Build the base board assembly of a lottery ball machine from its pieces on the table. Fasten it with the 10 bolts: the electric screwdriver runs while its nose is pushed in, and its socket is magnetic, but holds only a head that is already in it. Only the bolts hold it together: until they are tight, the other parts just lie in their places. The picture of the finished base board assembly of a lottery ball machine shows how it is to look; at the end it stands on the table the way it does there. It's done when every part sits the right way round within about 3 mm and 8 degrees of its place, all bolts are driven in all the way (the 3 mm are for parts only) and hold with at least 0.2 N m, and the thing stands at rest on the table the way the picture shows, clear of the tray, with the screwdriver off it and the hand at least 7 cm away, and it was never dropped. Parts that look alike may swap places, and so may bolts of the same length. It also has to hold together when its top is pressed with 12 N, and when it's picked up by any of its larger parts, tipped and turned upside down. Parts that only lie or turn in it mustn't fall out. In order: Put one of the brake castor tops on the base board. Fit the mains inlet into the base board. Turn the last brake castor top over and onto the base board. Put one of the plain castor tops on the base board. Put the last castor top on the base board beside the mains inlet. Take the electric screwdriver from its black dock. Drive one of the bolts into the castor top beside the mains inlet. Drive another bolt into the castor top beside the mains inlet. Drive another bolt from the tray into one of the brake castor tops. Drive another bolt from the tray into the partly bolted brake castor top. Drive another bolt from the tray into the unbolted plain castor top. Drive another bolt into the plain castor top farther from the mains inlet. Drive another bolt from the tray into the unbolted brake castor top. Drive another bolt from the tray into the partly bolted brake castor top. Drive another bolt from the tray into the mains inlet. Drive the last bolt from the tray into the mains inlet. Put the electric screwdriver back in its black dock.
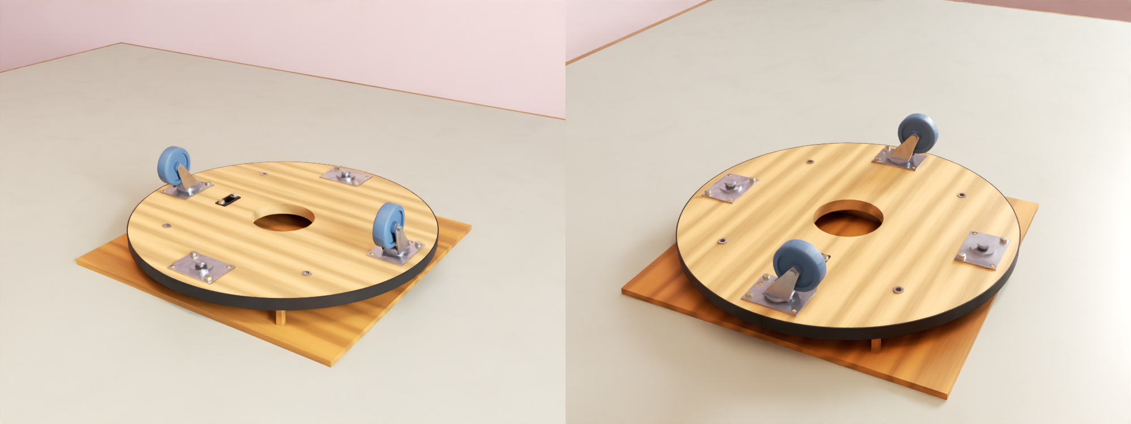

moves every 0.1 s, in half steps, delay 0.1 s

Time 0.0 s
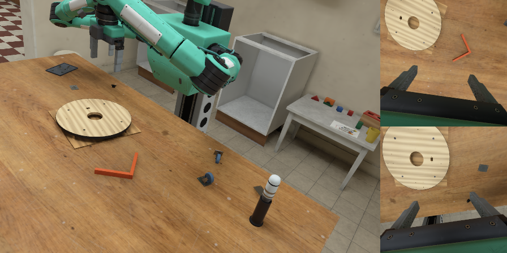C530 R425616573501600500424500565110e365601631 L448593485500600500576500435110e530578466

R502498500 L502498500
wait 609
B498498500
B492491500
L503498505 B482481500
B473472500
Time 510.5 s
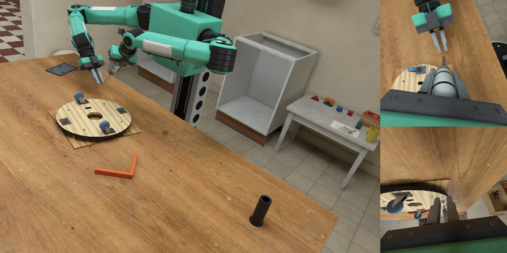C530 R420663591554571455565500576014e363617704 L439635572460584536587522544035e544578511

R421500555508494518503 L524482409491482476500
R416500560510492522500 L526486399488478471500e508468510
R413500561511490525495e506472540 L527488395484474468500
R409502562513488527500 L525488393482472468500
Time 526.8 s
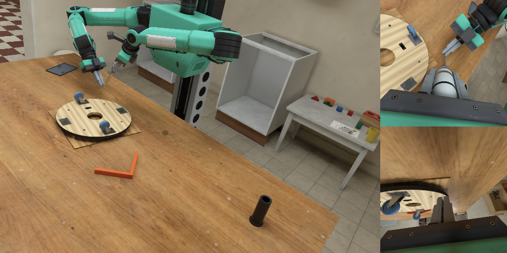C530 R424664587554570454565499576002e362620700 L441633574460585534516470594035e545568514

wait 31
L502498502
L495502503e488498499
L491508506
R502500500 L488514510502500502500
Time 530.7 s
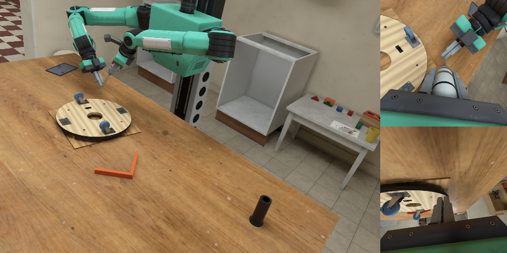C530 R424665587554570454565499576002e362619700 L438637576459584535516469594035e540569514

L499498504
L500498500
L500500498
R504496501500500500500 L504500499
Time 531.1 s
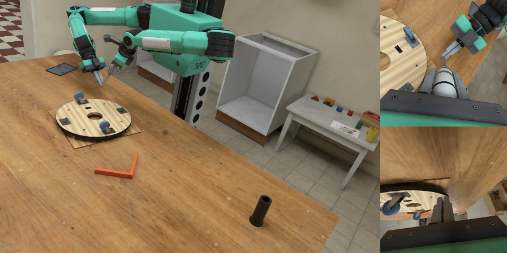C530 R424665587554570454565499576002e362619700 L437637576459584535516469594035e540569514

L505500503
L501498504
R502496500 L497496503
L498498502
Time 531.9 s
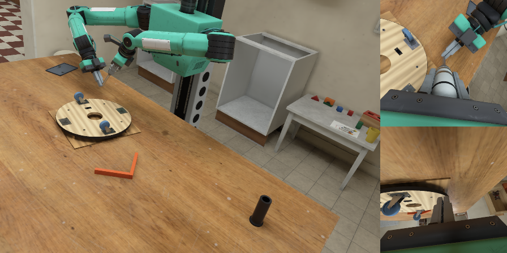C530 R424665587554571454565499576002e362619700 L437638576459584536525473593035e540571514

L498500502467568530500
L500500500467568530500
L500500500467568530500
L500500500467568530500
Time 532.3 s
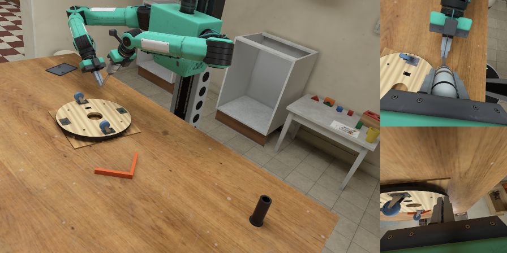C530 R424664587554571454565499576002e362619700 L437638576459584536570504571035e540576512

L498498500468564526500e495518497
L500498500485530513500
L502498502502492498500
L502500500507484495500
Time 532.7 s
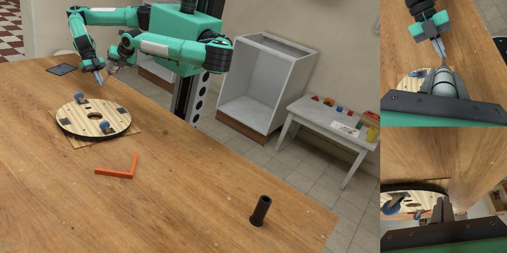C530 R424664587554571454565499576002e362619700 L437638576460584536589527536035e540579512

hold
hold
L502498502500498500500
L502498502
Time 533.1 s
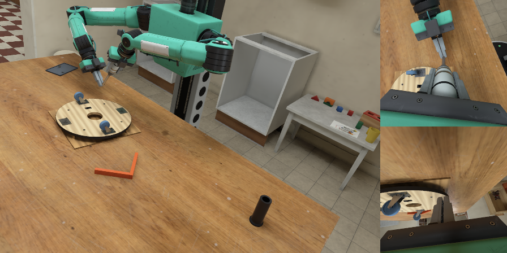C530 R424665587554571454565499576002e362619700 L437638576460584536587524542035e540579512

hold
hold
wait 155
R504498501500500500515
R504498501500500500512
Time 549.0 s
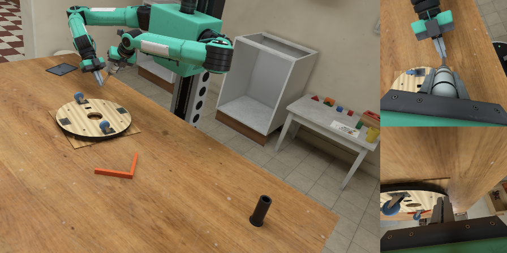C530 R424664587554571454565499576002e362619700 L437638576460584536587523543035e540579512

hold
hold
L502496500
hold
R498496502 L504492499
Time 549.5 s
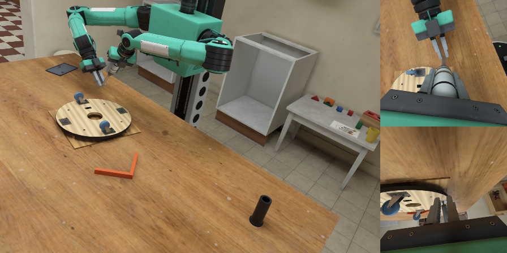C530 R424664587554571454565499576014e362619700 L437638576459584536587524543035e540579512

R490488510 L509482496
R479482522500500502500 L517472487498498498500
R463484537503498507500 L526468473495490487500
R448490552504496511500 L534468458491482476500e512454511
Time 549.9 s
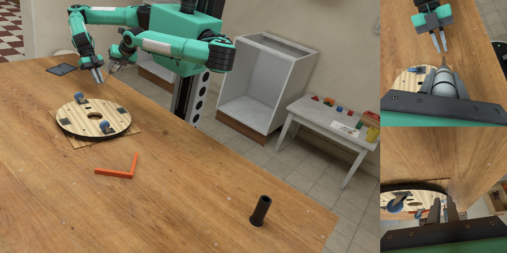C530 R421662591553571455565500576014e362618703 L439635573461585535587522544035e542578512

R435496566507494516500 L541472441486472462500
R425500572508492520500 L548480428479462455500
R419502573510488522500 L551492425475460454500
R417504574513488525500e512470550 L546508430476462460500e481454521
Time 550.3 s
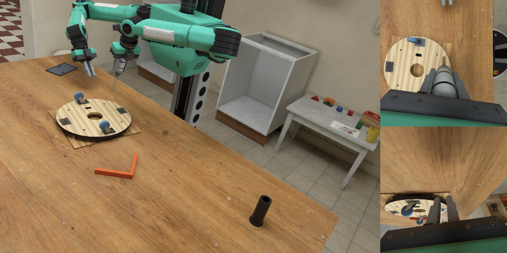C530 R405662605546580461561504579014e364613717 L448630560481597516578505562035e544566515

R417506574515488528500 L534526448480470471500
R416506576515486528504 L521536468486480481500
R416508578515486528500 L511534486492490490500
R418506579515486528500 L505524497
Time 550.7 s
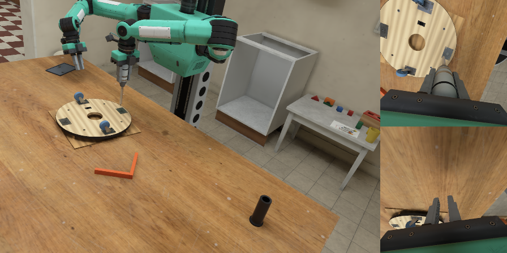C530 R387663621532591473551507586018e368607728 L454637550499600502565499576035e540560518

R418506579516486528500
R416508578517486526500 L504500501
R414512576517486524500
R414514576517486524503
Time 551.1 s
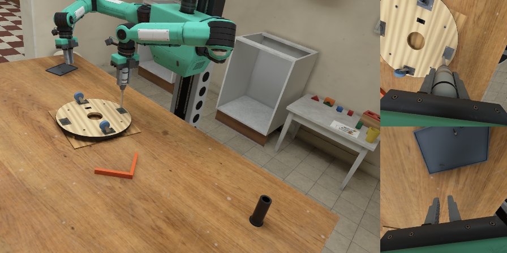C530 R368666639516598486541506591018e372604738 L454639550500600501565499576035e539561517

R418516577516488522500
R424520576513490517495
R440528561510492512500
R456532542508494510500
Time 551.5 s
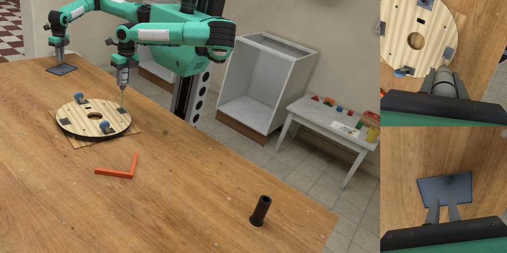C530 R351670655504600497532502595016e376603744 L454639550500600501565499576035e539561517

R477530522
R494524507
hold
hold
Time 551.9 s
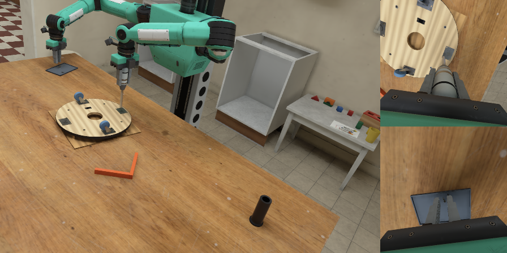C530 R346677659501600500530500595016e377603746 L454639550500600501565499576035e539561517

R502498500
R502498500
hold
hold
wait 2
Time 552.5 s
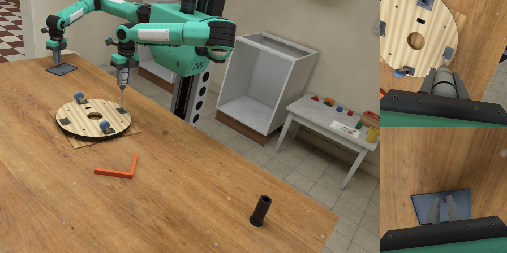C530 R346677659500600500530500595016e377603746 L454639550500600501565499576035e539561517

hold
hold
hold
hold
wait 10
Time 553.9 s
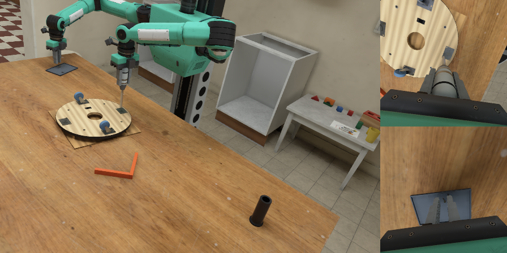C530 R346677659500600500530500595016e377603745 L454639550500600501565499576035e539561517

hold
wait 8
R509500498500498500503 L504504499
R517506496 L508514493
R524514493500496500495 L508520493
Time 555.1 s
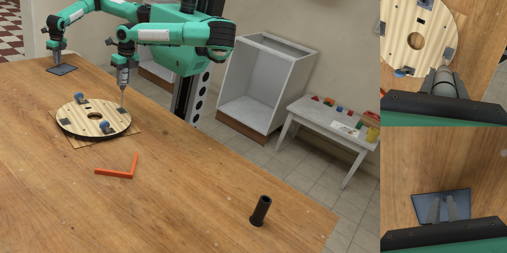C530 R347677659500600500530500595017e377603745 L454640550500600501565499576035e539561517

R528522494500494500500 L505516497
R521524496500494500500 L502510498
R510520500
R504510501
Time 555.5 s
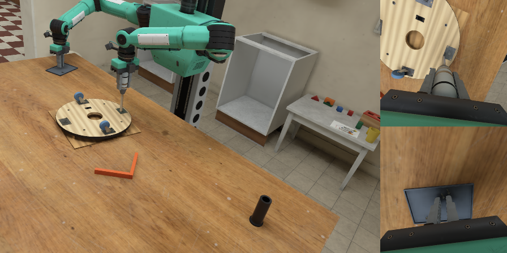C530 R351682657501600500526500596012e376604745 L454644549500600501565499576035e539564516

R502502500 L508498502
L505498503
L500498502
hold
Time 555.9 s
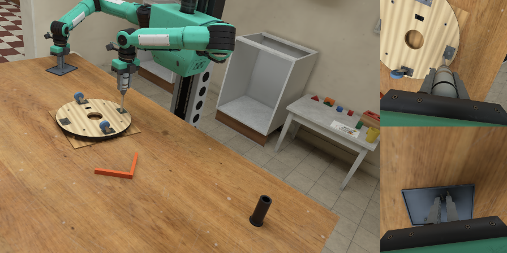C530 R351683658500600500526500597012e376604745 L455644549499600501565500576035e539564516

L502498498
hold
L505498503500500502500
hold
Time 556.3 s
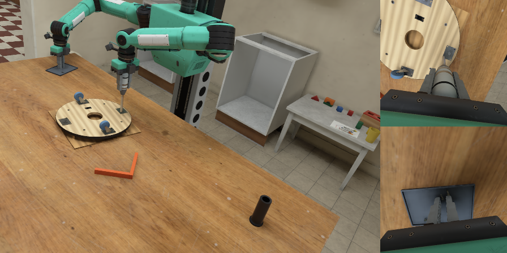C530 R351683658500600500526500597012e376604745 L455644549500600501565499576035e539564516

L502498500
L498498498
hold
L502496500
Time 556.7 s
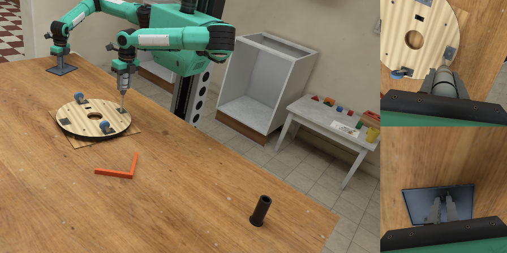C530 R351683658500600500526500597012e376604745 L455645549499600501565500576035e539564516

hold
hold
hold
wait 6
R502500500500500500488
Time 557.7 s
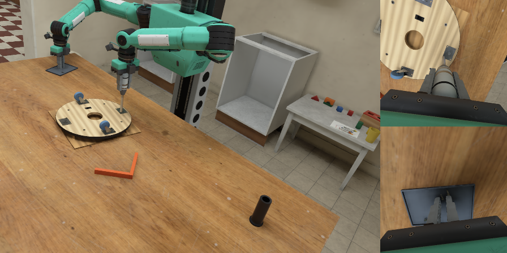C530 R351683658500600500526500597012e376604745 L455644549499600501565500576035e539564516

L502498500
L502500500e498498502
L502502500
L500502498
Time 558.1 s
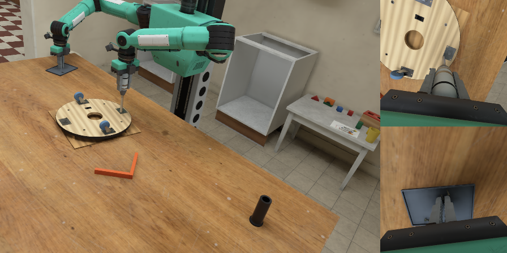C530 R351683658500600500526500597006e376604745 L455645549499600501565500576035e539564516

L502500498
R502498498 L506500501
R506498493500508500500 L503500503
R507498485500520500500 L500500502
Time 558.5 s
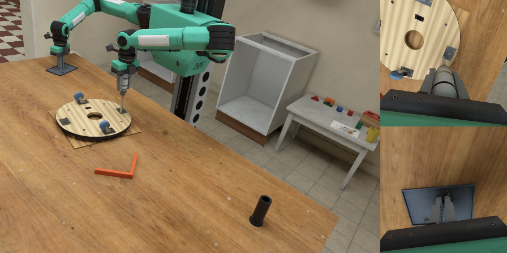C530 R352683657501600500527500596006e376605744 L455645549499600501565500576035e539564516

R506498481500526500500
R504498480500526500500e490500481 L502504498
R503498488500518502500 L504508499
R503502495500506502515 L504510499
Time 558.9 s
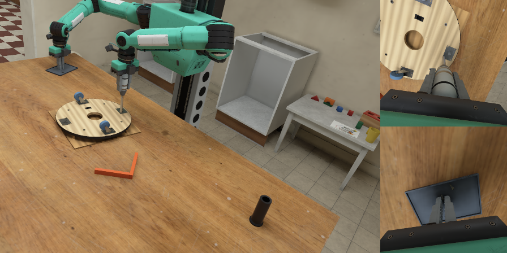C530 R352683654501600500544500590006e375605742 L455645549500600501565500576035e538563516

R504502499500500500505 L502508500
hold
L500506500
hold
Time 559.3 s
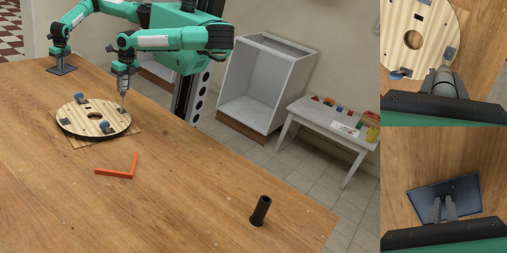C530 R353683653500600500545500589011e374605741 L455646549500600501565499576035e538563516

hold
L502506498
R500500500
R500496500
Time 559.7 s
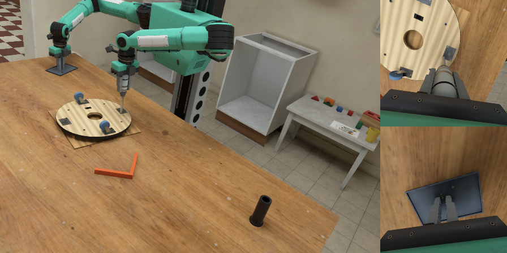C530 R353683653500600500545500589011e374605741 L455646549500600501565499576035e538564516

R496496501500496500500 L502506500
R493498503500490500500
R489498506500482500500
R484496507500478500500
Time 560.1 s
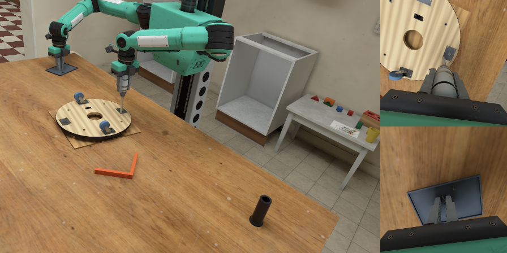C530 R351683654501600500540500592011e374605741 L455646549500600501565499576035e538564516

R484496507500480500500 L502506500
R489498504500484500503
R496500501500490500500
R500500500500496502495
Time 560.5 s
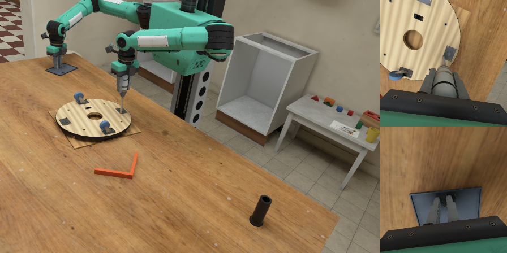C530 R348683655501600500526500597014e374605741 L455647549500600501565500576035e538564516

hold
R502500500
hold
L500506500
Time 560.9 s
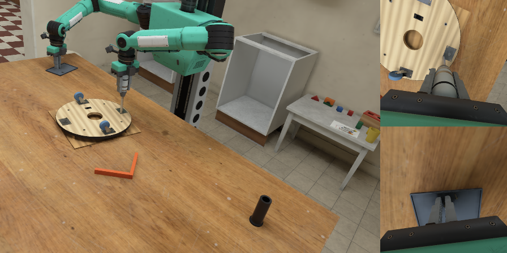C530 R348683655500600500526500597008e375605741 L455647549500600501565500576035e538564516

hold
hold
L502506498
hold
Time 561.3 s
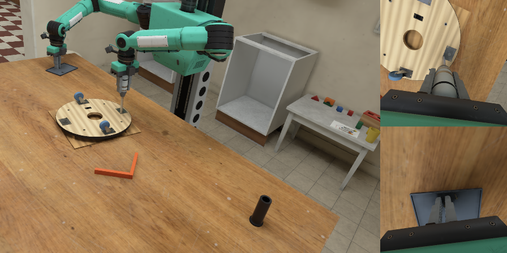C530 R348683655500600500526500597008e375605741 L455647549500600501565499576035e537564516

hold
hold
hold
hold
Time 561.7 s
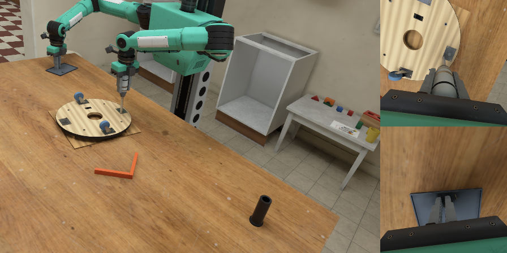C530 R348683655500600500526500597008e375605741 L455647549500600501565499576035e538564516

hold
hold
L502506500
hold
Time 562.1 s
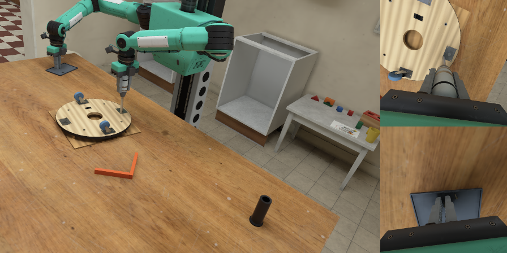C530 R348683655500600500526500597008e375605741 L455647549500600501565499576035e538564516

hold
hold
L502506500
hold
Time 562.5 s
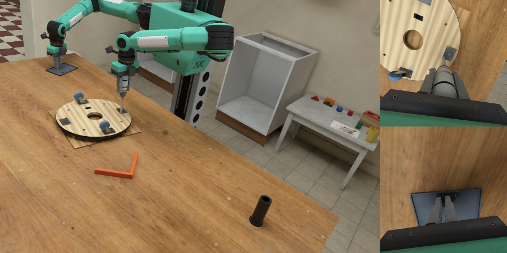C530 R348683655500600500526500597008e375605741 L455647549500600501565500576035e538564516

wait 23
L502504500
L502492500
R502500500500500500503 L502474500502498502500
R502500500500500500503 L496456509505492507500
